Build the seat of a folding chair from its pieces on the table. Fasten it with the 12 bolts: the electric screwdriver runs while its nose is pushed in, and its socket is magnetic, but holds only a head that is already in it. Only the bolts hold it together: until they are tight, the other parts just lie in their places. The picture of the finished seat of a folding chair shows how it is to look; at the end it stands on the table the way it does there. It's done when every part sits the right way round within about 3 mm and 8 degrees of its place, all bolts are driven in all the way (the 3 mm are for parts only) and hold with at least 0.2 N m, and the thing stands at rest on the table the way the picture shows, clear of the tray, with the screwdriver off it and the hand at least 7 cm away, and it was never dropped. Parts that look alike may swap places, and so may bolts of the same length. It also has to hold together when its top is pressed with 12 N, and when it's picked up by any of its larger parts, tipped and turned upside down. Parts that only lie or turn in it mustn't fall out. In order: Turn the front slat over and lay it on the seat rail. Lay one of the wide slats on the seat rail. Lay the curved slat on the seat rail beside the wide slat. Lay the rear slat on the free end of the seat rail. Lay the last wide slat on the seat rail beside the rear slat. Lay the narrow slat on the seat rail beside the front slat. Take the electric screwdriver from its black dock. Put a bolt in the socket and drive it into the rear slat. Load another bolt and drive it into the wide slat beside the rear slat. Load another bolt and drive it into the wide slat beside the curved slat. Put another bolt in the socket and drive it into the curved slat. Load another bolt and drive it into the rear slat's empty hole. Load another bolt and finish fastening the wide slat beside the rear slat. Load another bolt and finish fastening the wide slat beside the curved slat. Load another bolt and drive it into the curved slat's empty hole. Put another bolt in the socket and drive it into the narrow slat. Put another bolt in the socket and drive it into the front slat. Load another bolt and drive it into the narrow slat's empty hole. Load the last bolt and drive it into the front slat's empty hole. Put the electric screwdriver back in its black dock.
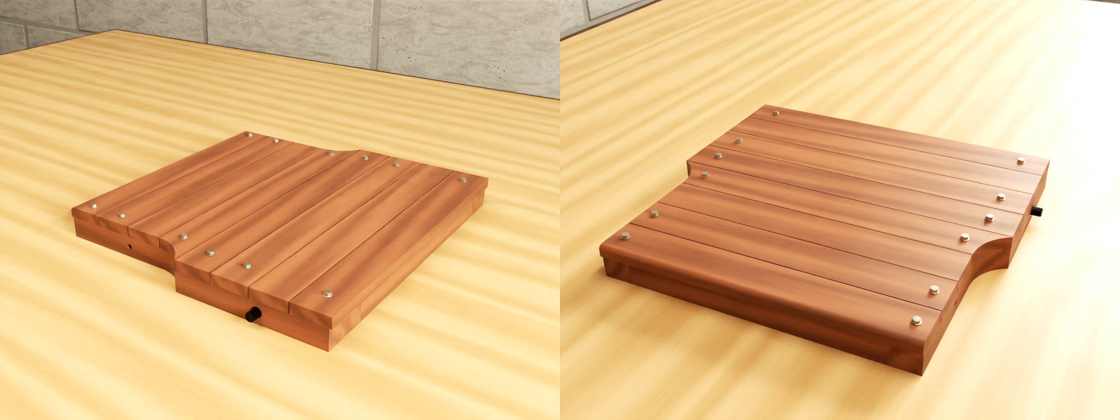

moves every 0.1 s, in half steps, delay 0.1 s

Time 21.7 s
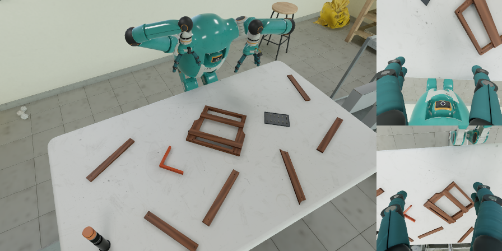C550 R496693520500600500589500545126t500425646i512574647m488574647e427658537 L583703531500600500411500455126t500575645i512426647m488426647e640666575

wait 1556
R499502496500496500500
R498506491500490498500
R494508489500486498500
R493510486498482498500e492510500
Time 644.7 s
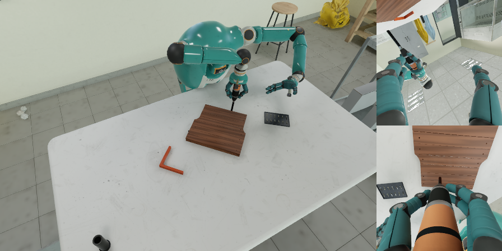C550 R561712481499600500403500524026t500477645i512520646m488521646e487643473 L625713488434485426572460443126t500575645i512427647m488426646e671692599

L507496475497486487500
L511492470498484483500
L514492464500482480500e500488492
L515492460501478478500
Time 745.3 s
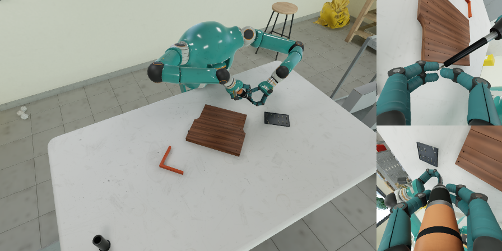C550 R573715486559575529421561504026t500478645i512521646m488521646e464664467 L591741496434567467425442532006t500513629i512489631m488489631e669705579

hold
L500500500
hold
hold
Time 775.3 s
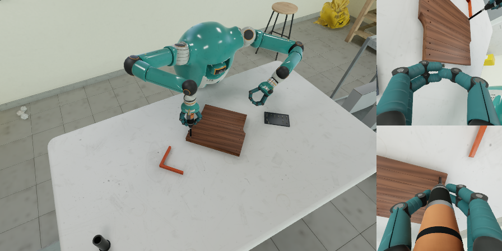C550 R501730449502600499400502506026t500478645i512521646m488521646e434665483 L591742496434567467425442532000t500507628i512497629m488498630e669706580

R500480500
R502468502
R507458504500500498500
R519450508503502495500
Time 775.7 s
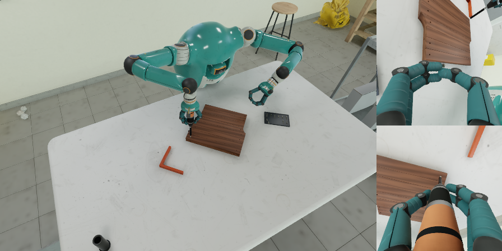C550 R501726449502600499400502506026t500478645i512521646m488521646e434665483 L591742496434567467425442532000t500507628i512497629m488498630e669706580

R533446515506504491500e511482498
R552450524509504486500
R567456531512506480500
R576462535515506477500
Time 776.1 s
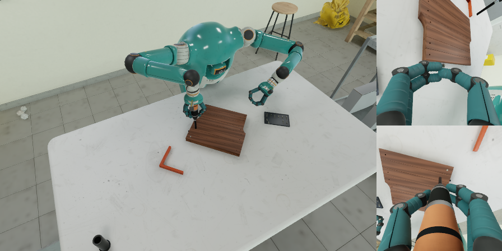C550 R510714453511599505401511509026t500478645i512521646m488521646e437661482 L591742496434567467425442532000t500507628i512497629m488498630e669706580

R582464538518506475500
R585468541518508475500
R587472541518508475500e528488486
R589474542518506475500
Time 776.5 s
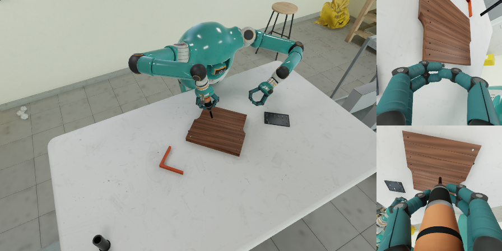C550 R526708460527595514404525516026t500478645i512521646m488521646e442660479 L591742496434567467425442532000t500507628i512497629m488498630e669706580

R589474542518506475500
R589478542520508476500
R586480539520506476500e532498484
R576484535517506477500
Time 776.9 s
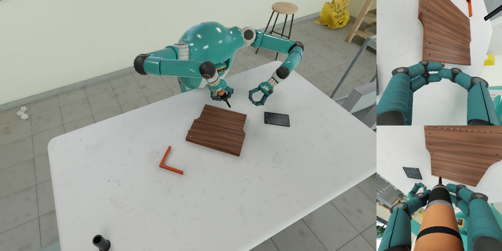C550 R546703470544586525411538525026t500478645i512521646m488521646e449659475 L591742496434567467425442532000t500507628i512497629m488498630e669706580

R562486528514506483500
R543490519509504488500
R526494512506502491500
R511496504
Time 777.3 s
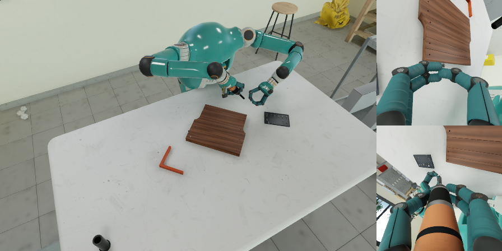C550 R561700477556576532418547533026t500478645i512521646m488521646e455659472 L591742496434567467425442532000t500507628i512497629m488498630e669706579

hold
R500498500
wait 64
R500500500
R505506505497494497500
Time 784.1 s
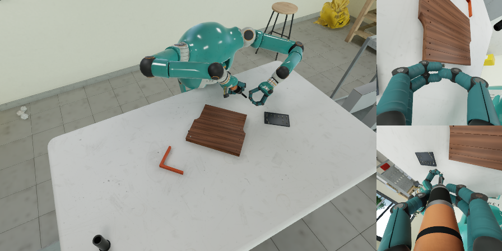C550 R562700477557575533419547534026t500478645i512521646m488521646e455659472 L591742496434567467425442532000t500507628i512497629m488498630e669706579

R514516511491488494500
R525532516485480493500
R535544520480472489500
R538548523478470489500
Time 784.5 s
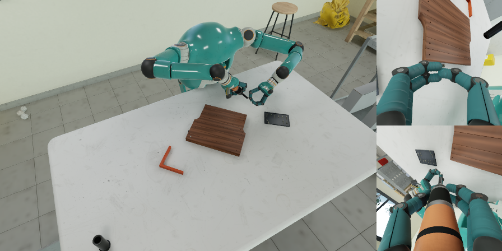C550 R566705480557575533418553520026t500478645i512521646m488521646e459662469 L591742496434567467425442532000t500507628i512497629m488498630e669706579

R536544524482474490500e534510485
R526534520488482491500
R518524512493490494500
R509514506
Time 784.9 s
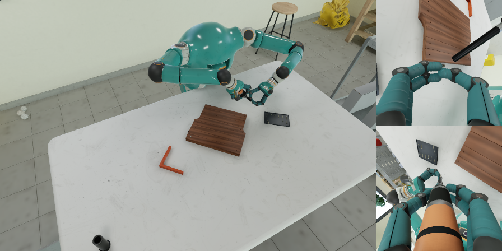C550 R573714484557575534420561500026t500478645i512521646m488521646e466664467 L591742496434567467425442532000t500507628i512497629m488498630e669706579

R503506503498500500500
R502500502
hold
hold
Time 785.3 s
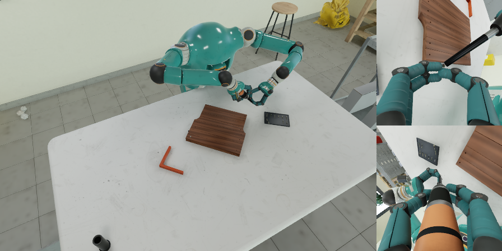C550 R574715485557575534421561498026t500478645i512521646m488521646e466664466 L591742496434567467425442532000t500507628i512497629m488498630e669706579

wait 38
R500500500
R500504502
R502506502
hold
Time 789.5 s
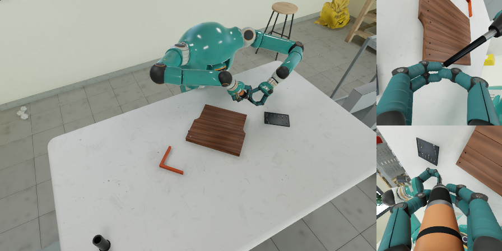C550 R574716485557575534421561498026t500478645i512521646m488521646e466665466 L591742496434567467425442532000t500507628i512497629m488498630e669706580

R502500500
hold
hold
hold
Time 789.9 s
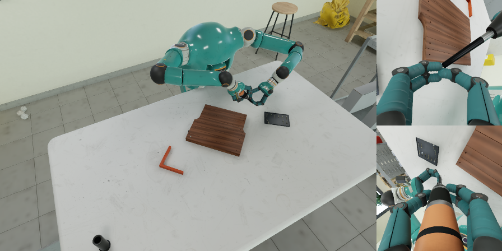C550 R574717485557575534421561498026t500478645i512521646m488521646e467665466 L591742496434567467425442532000t500507628i512497629m488498630e669706580

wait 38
R498496500
hold
R496494499
hold
hold
hold
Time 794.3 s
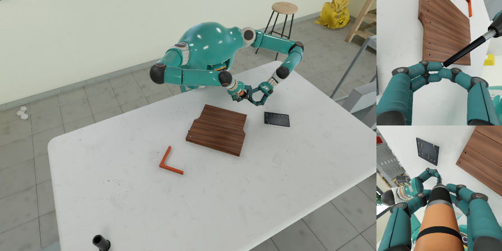C550 R574716485557575534421561498026t500478645i512521646m488521646e466665466 L591742496434567467425442532000t500507628i512497629m488498630e669706579

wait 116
Lt500501500i500499500m500499500
Lt500504501i500494501m500494501
Lt500507501i500491501m500490501
Lt500506501i500492501
hold
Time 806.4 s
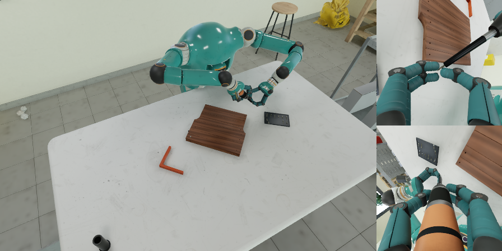C550 R574716485557575534421561498026t500478645i512521646m488521646e466665466 L591742496434567467425442532004t500512629i512491630m488491630e669706580

hold
hold
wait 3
R496496499500500502500 L503496503
R491492496 L507492504
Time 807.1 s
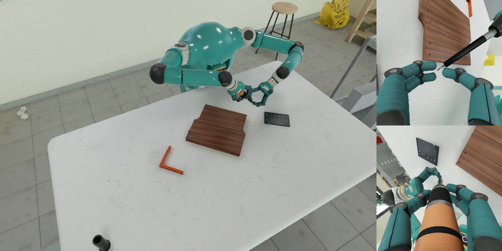C550 R574716485557575534421561498026t500478645i512521646m488521646e466665466 L591742496434567467425442532009t500514629i512487631m488487631e669706580

R475488491497502505500 L513490505506492501500
R458488487496502511500 L517490506516484503500
R438488483494504517500 L522490505527472506500
R421490477491506523500 L526494502541458509500
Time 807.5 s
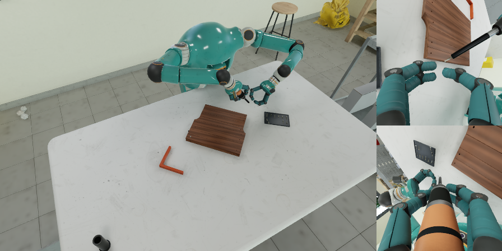C550 R567714483553579531417556498026t500478645i512521646m488521646e460662469 L595740497435569467424439521009t500514629i512487631m488487631e670703582

R409494474488506526500e451476528 L529502498553446511500
R404496473488506528500 L529508496559436511500
R402498473485506530500 L528510494563428512500
R400504472485508530500 L528510492563424512500
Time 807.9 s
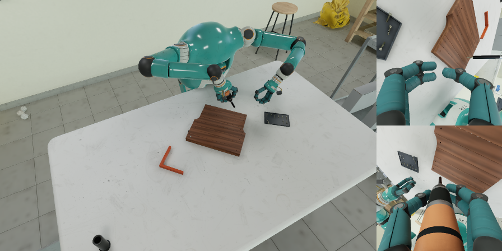C550 R547713477538590522408539499026t500478645i512521646m488521646e449659475 L601741497443577470432436464009t500514629i512487631m488487631e670697580

R400508472485508530500 L528512492559422509500
R401510475485508530500 L526514493558420508500
R405512475485508530500 L524514493556418508500e496480479
R411516477486508528500 L526514493552418507500
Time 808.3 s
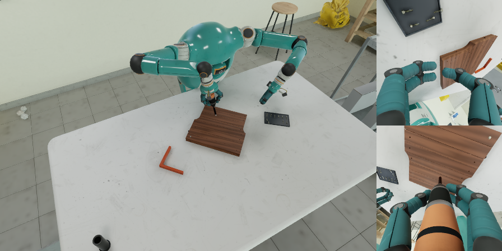C550 R525716471519598510402519501026t500478645i512521646m488521646e439660481 L607744496453585475476461411009t500514629i512487631m488487631e669694575

R423522479489506524500 L528514492548416504500
R436528482489504520500 L529516490547412502500
R458528487493504515500 L529516490545410501500
R477526493496502507500 L529516490541410501500
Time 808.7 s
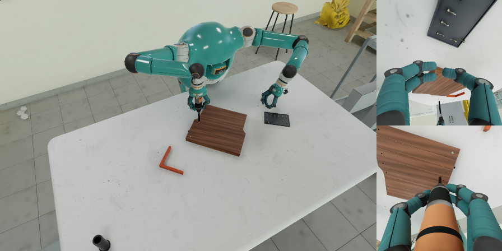C550 R510720467505600501400505504026t500478645i512521646m488521646e435662484 L613747494463591480529491405009t500514629i512487631m488487631e668692572

R492518498 L529518490537410500500
R500512502498500502500e502496500 L528520492535408497500e491490476
R502506502 L526518491531406497500
R502500500500500500500 L526518491530404494500
